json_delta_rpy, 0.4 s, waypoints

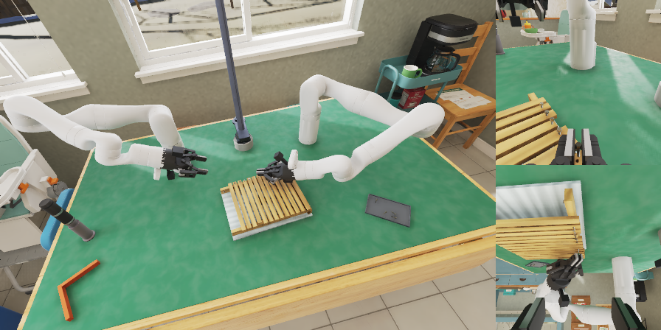R 277 -199 190, 1 87 -50, -100 1 0, 62. L 288 30 84, -48 -82 -31, -86 51 0, 6. Camera 908 -95 795, -69 8 -72, 21 97 -10

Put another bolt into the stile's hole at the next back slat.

{"right": {"position": {"x": 0.0, "y": -0.1, "z": 0.0}}, "left": {"position": {"x": 0.8, "y": 0.1, "z": -5.8}, "grip": 0.00}}
